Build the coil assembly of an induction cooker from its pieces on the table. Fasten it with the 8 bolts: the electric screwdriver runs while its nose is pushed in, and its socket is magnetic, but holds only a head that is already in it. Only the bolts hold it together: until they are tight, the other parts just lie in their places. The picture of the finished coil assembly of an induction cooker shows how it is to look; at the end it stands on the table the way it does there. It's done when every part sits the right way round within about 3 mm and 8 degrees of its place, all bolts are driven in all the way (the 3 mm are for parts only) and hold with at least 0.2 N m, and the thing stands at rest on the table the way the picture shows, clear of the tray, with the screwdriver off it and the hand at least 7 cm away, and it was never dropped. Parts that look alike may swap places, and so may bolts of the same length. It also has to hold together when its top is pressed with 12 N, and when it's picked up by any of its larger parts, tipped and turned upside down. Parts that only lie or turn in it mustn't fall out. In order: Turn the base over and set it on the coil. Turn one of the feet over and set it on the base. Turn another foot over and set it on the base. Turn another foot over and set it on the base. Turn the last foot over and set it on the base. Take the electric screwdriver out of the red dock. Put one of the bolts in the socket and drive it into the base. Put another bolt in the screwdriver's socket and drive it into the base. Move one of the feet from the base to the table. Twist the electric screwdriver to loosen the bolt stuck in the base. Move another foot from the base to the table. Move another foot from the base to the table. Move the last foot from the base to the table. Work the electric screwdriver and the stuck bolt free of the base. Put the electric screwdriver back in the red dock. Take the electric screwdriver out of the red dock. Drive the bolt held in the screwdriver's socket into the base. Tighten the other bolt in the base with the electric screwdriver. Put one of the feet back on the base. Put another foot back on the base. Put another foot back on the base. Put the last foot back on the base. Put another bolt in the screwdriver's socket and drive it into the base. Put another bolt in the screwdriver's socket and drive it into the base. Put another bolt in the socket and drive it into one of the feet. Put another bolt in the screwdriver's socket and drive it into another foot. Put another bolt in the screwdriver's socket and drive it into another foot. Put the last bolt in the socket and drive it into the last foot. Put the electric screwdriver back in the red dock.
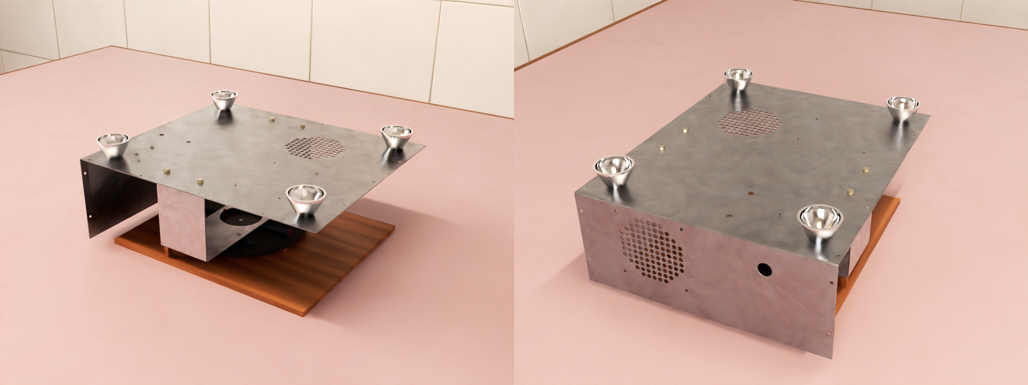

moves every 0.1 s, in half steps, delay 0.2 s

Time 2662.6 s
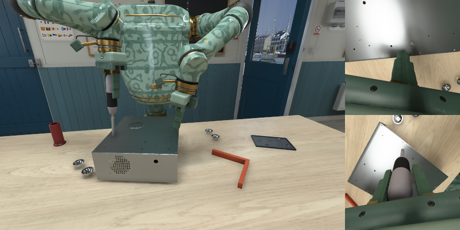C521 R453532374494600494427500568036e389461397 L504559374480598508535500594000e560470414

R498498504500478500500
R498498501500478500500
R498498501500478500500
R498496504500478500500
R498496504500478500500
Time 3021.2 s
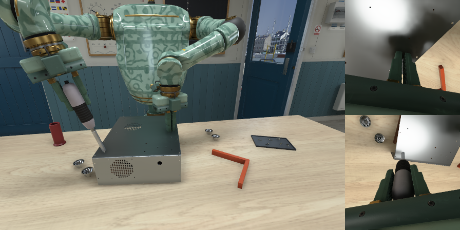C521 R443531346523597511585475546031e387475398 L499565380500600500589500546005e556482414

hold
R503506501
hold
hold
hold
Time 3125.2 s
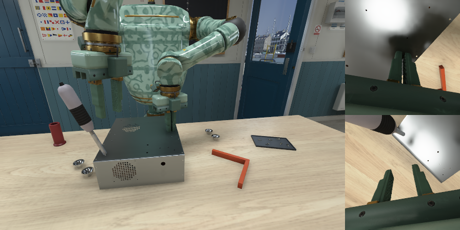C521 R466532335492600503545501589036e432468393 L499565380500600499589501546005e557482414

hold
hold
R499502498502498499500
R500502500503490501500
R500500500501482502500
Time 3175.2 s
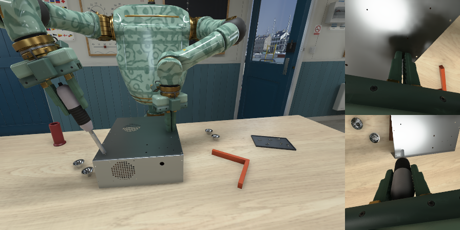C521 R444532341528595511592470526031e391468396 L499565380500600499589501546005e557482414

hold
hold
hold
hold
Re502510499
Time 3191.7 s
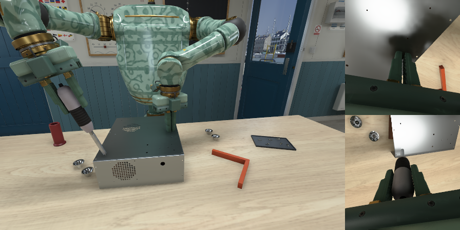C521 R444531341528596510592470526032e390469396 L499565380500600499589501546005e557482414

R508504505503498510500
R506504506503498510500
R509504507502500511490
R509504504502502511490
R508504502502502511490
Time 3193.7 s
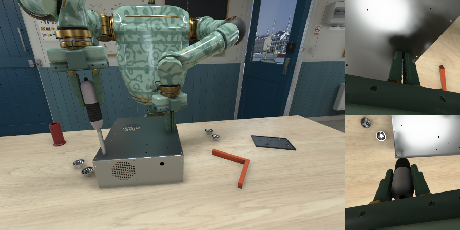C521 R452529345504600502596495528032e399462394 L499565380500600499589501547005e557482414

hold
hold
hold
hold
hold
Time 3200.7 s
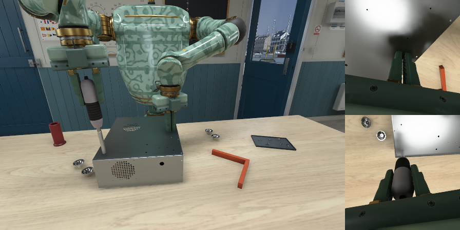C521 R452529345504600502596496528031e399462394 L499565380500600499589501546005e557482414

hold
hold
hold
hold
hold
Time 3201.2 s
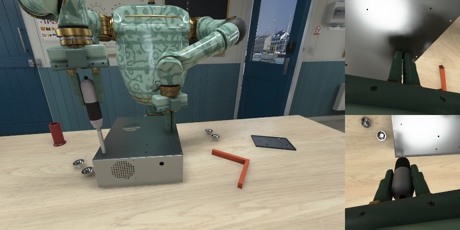C521 R452529345504600503596496528031e399462394 L499565380500600499589501546005e557482414

hold
hold
hold
hold
hold
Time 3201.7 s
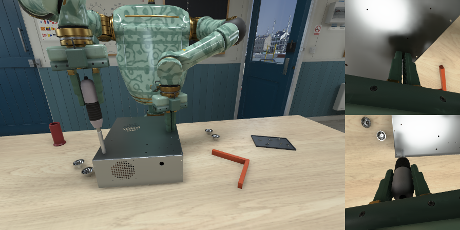C521 R452529345504600502596495528031e399462394 L499565380500600499589501546005e557482414

hold
hold
hold
hold
hold
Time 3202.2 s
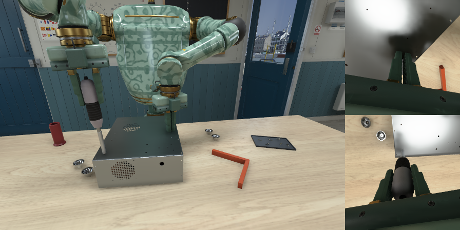C521 R452529345504600502596495528031e399462394 L499565380500600499589501546005e557482414

hold
hold
hold
hold
hold
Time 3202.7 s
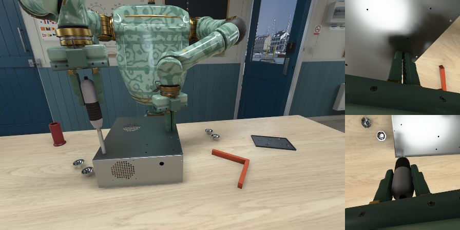C521 R452529345504600502596495528031e399462394 L499565380500600499589501546005e557482414

hold
hold
hold
hold
hold
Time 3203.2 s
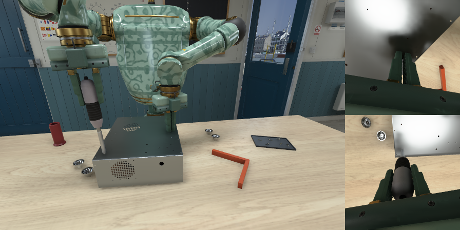C521 R452529345504600502596496528031e399462394 L499565380500600499589501546005e557482414

hold
hold
hold
hold
hold
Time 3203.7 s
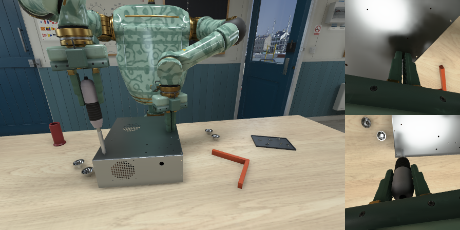C521 R452529345504600502596496528031e399462394 L499565380500600499589501546005e557482414

hold
hold
hold
hold
hold
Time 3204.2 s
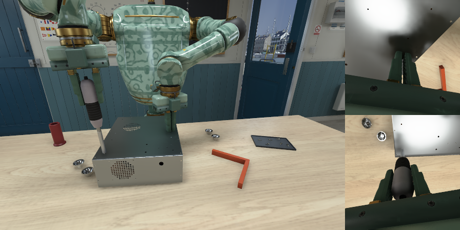C521 R452529345504600502596496528031e399462394 L499565380500600499589501546005e557482414

hold
hold
hold
hold
hold
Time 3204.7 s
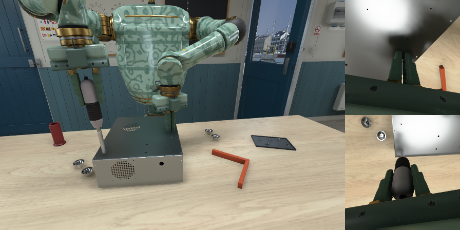C521 R452529345504600502596495528031e399462394 L499565380500600499589501546005e557482414

hold
hold
hold
hold
hold
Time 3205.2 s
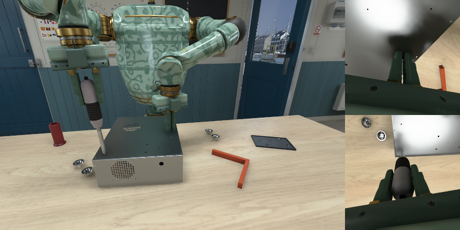C521 R452529345504600502596496528031e399462394 L499565380500600499589501546005e557482414

hold
hold
hold
hold
hold
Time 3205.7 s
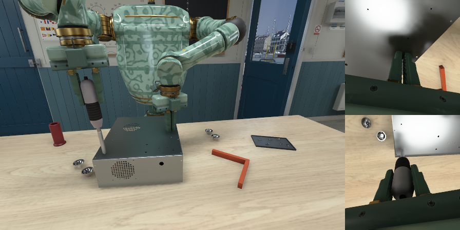C521 R452529345504600502596495528031e399462394 L499565380500600499589501546005e557482414

hold
hold
R500498500505500501490
R500498500505500501490
R500498500505500501490
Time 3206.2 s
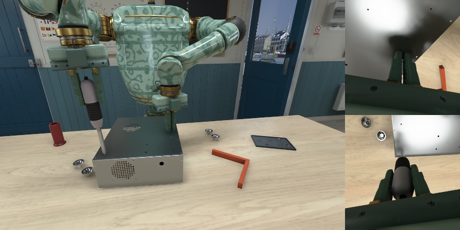C521 R452529345504600502596495528031e399462394 L499565380500600499589501546005e557482414

R499498503505500501490
R499498503
hold
R500498500
R500498500505496501500
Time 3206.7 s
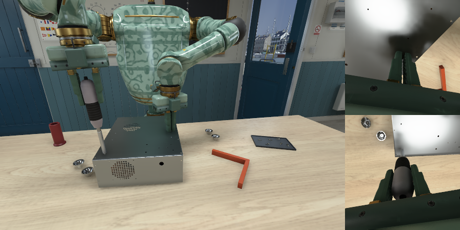C521 R452529345504600502596495528031e399462394 L499565380500600499589501546005e557482414

R500498500505482501500
R498498501504470502500
R499498503504464502500
R498498501505462501500
R498498501505462504500
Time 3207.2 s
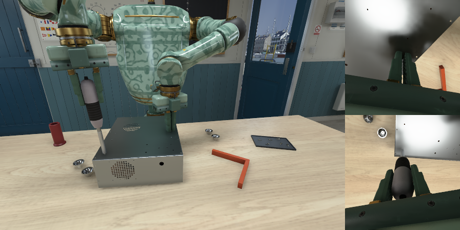C521 R452529345504600503587495550031e399462394 L499565380500600499589501546005e557482414

R498496501505462504500
R498498501505462504500
R498500501504462502500
R498498501505462504500
R498496501505464504500
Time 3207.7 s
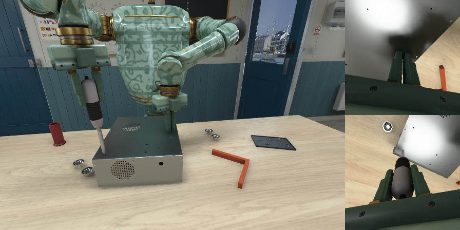C521 R452529345503600503566496575031e400461394 L499565380500600499589501546005e557482414

R498498501505462504500
R498500501505462504500
R500498500502462503500
R497496499503464505500
R497496499506464506500
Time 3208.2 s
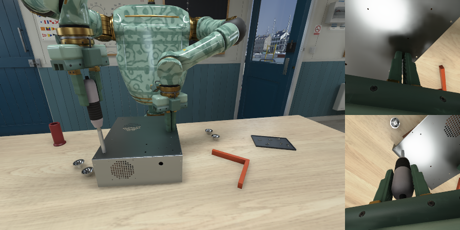C521 R452528345502600503535497594031e401460394 L499565380500600499589501546005e557482414

R497498499504462507500
R498500501503462505500
R496498500503462505500
R496498500503462505500
R496498500504468507500
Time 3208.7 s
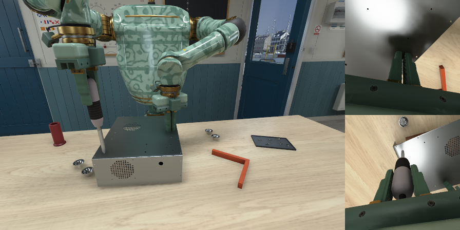C521 R452528345500600503499497600031e402459394 L499565380500600499589501546005e557482414

R497498499504482507500
hold
hold
R497498499503500505500
hold
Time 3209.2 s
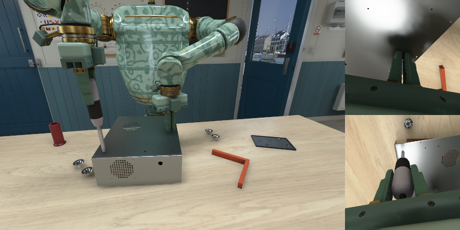C521 R452528345500600503484497599031e402459394 L499565380500600499589501546005e557482414

hold
hold
hold
hold
hold
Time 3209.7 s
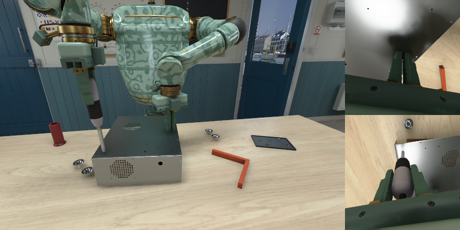C521 R452528345500600503483497599031e402458394 L499565380500600499589501546005e557482414

hold
R497498499503498505500
R498498501503486505500
R499498498501470506500
R497498499503464505500
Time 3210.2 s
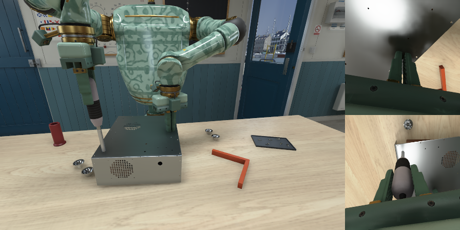C521 R452528345499600503479497598031e402458394 L499565380500600499589501546005e557482414

R497498499503462505500
R497498499503462505500
R497498499503462505500
R497498499501462506500
R496498498504462507500
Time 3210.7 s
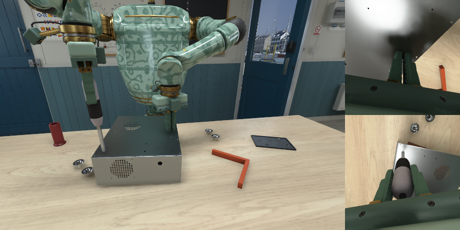C521 R452527345499600501446498584031e402457394 L499565380499600499589501546005e557482414

R496498498503462505500
R497498499501462506500
R496496500502462508500
R496496498502462508500
R495498496500462507500
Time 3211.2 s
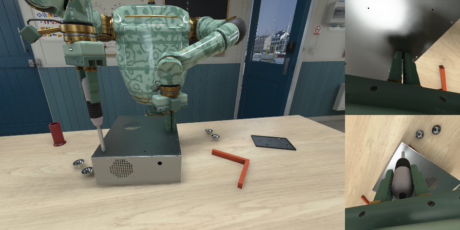C521 R452527345498600500418498557031e402457394 L499565380499600499589501546005e557482414

R493498497500462507500
R493498497501462509500
R495496496501462509500
R495496496501462509500
R493498497501462509500
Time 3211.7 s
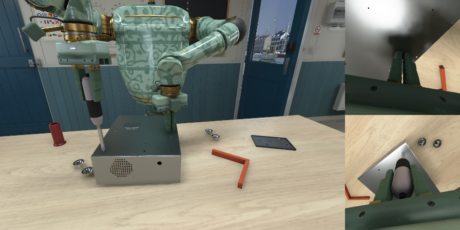C521 R452527345499600499404500527031e401456394 L499565380499600499589501546005e557482414

R493500497499462510500
R493498497499464510500
R492496495499476510500
R494498494
hold
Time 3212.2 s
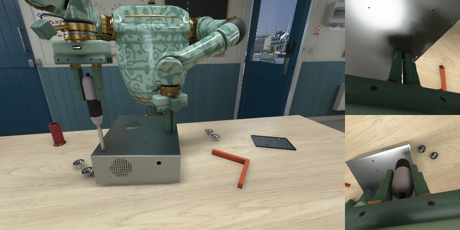C521 R452526345500600498400500496031e400455394 L499565380499600499589501546005e557482414

hold
hold
hold
hold
hold
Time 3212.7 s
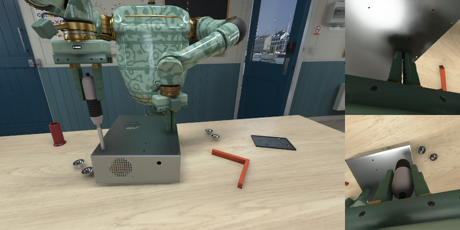C521 R452526345500600498400500496031e401455394 L499565380499600499589501546005e557482414

hold
hold
hold
hold
hold
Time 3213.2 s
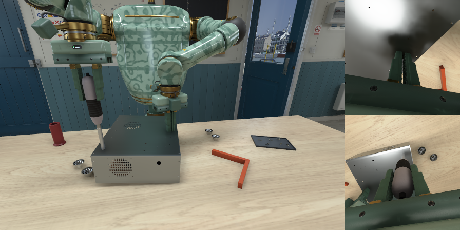C521 R452526345500600497400500496031e400455394 L499565380499600499589501546005e557482414

hold
hold
hold
hold
hold
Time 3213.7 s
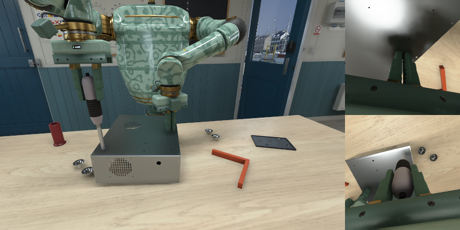C521 R452526345500600497400500496031e400455394 L499565380499600499589501546005e557482414

hold
hold
hold
hold
hold
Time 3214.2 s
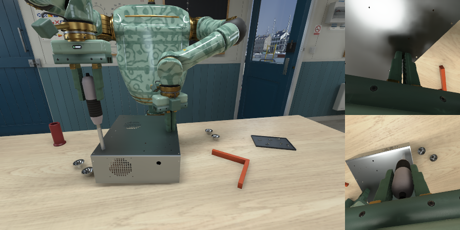C521 R452526345500600497400500496031e400455394 L499565380499600499589501546005e557482414

hold
hold
hold
hold
R495500499503500510490
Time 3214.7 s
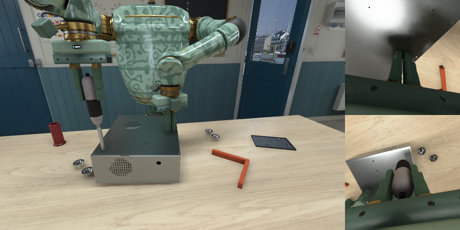C521 R452526345500600496400500496031e400455394 L499565380499600499589501547005e557482414

R493500500503500510490
R495500499503500510490
R495500499503500510490
R495500499502500511490
R495500499503500510490
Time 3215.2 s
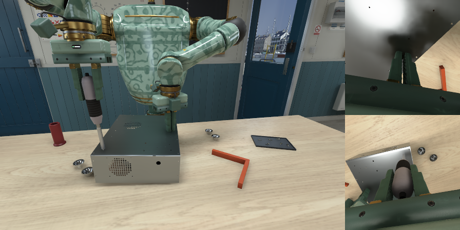C521 R452526345500600497400500496031e400455394 L499565380499600499589501546005e557482414

R493500500503500510490
R493502500503500510490
R495500499
hold
hold
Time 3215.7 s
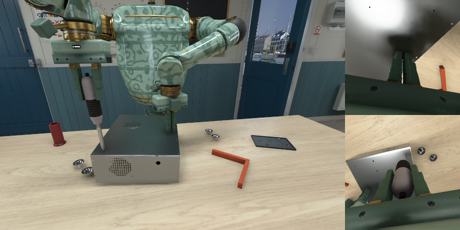C521 R452526344500600497400500496031e400455394 L499565380499600499589501546005e557482414

hold
hold
hold
hold
hold
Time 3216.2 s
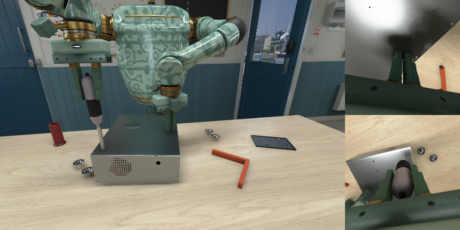C521 R452526344500600496400500496031e400455394 L499565380499600499589501547005e557482414

hold
hold
hold
hold
hold
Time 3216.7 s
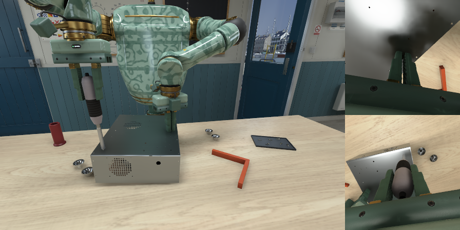C521 R452526344500600496400500496031e400455394 L499565380499600499589501546005e557482414

hold
hold
hold
hold
hold
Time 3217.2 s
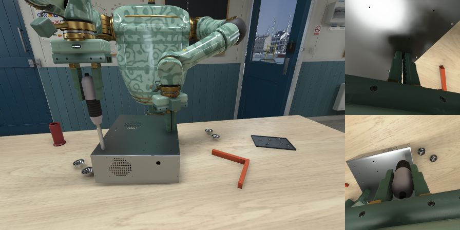C521 R452526344500600496400500496031e400455394 L499565380499600499589501546005e557482414

hold
hold
hold
hold
hold
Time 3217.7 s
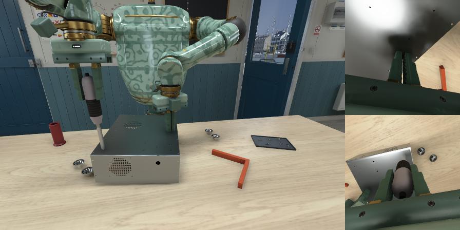C521 R452526344500600496400500496031e400455394 L499565380499600499589501547005e557482414

hold
hold
hold
hold
hold
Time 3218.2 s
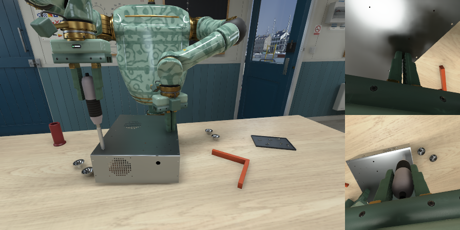C521 R452526344500600497400500496031e400455394 L499565380499600499589501547005e557482414

hold
hold
hold
hold
hold
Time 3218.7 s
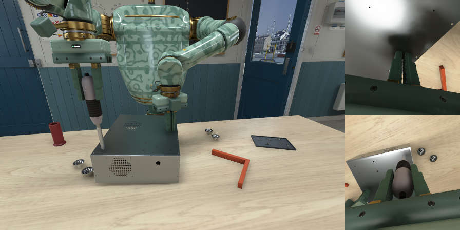C521 R452526344500600496400500496031e400455395 L499565380499600499589501546005e557482414

hold
R494502501
hold
hold
hold
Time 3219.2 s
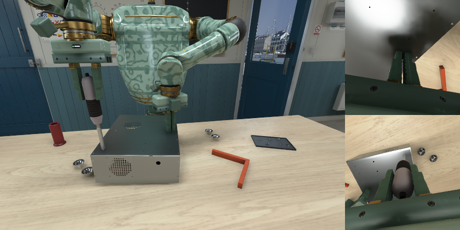C521 R452526344500600496400500496031e400455395 L499565380499600499589501546005e557482414

hold
hold
hold
hold
hold
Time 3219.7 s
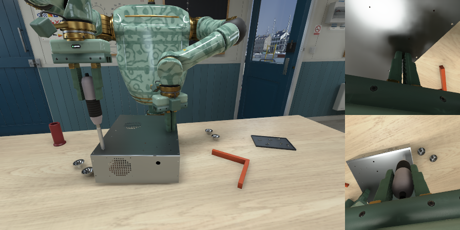C521 R452526344500600496400500496031e400455395 L499565380499600499589501546005e557482414

hold
hold
hold
hold
hold
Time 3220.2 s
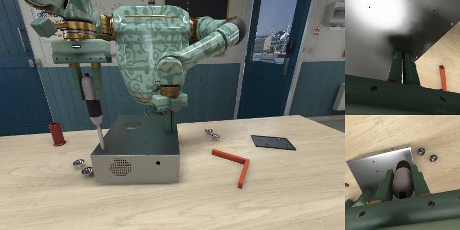C521 R452526344500600496400500496031e400455395 L499565380499600499589501546005e557482414

hold
hold
hold
hold
hold
